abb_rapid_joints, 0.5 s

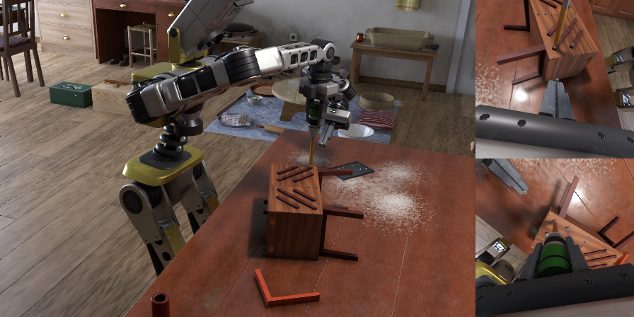R joints 117 -9 -99 66 -60 89 3, 413 114 310, 0 0 -100, 94 -35 0, 37. L joints 75 76 -83 104 -48 65 -75, 401 232 193, 0 -75 -66, -100 0 1, 2. Torso joints 392. Base. Camera 987 -1352 885, -45 79 -41, 86 50 2
T_ROB_R: MoveAbsJ [116.8,-9.2,-99.4,65.9,-60.0,89.5,3.2], vmax, fine, tool0;
T_ROB_R: g_MoveTo 36.6;
T_ROB_L: MoveAbsJ [75.4,75.7,-83.2,103.7,-48.1,64.9,-75.5], vmax, fine, tool0;
T_ROB_L: g_MoveTo 1.6;
Set_torso [391.8];
Set_base [0.0,0.0,0.0];

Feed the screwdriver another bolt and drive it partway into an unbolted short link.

T_ROB_R: MoveAbsJ [117.6,-8.3,-98.1,66.2,-59.6,89.4,2.8], vmax, fine, tool0;
T_ROB_R: g_MoveTo 0.0;
T_ROB_L: g_MoveTo 0.4;
